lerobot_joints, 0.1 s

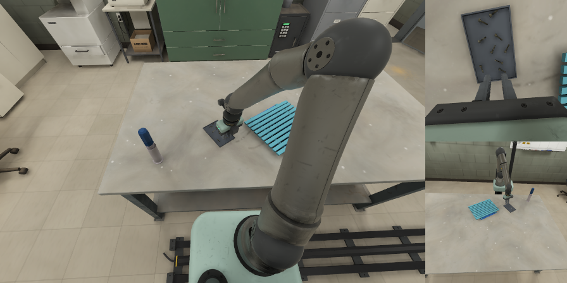R joints 19 28 32 123 -26 29 1, 477 74 43, 11 6 -99, 51 -86 0, 21. Torso joints 429. Base. Camera 5 149 669, 57 -1 -82, -2 -100 0
{"j1.pos": 18.9, "j2.pos": 28.3, "j3.pos": 32.1, "j4.pos": 122.9, "j5.pos": -26.1, "j6.pos": 28.6, "j7.pos": 1.2, "grip.pos": 19, "t1.pos": 428.8, "forward.pos": 0.0, "left.pos": 0.0, "turn_left.pos": 0.0}

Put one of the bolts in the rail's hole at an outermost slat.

{"j1.pos": 21.0, "j2.pos": 26.0, "j3.pos": 35.7, "j4.pos": 117.9, "j5.pos": -21.7, "j6.pos": 39.0, "j7.pos": -2.3, "grip.pos": 19, "t1.pos": 428.8, "forward.pos": 0.0, "left.pos": 0.1, "turn_left.pos": 0.0}
